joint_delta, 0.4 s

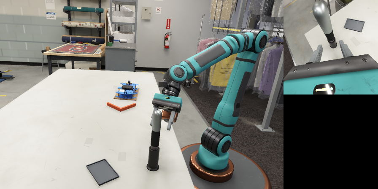R joints -25 -19 129 44 37 117, 492 301 156, 37 63 -68, 86 -51 0, 56. Base. Camera 688 991 534, -16 -93 -34, -99 15 5

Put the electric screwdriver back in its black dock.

R503496501498504500500 B500500500
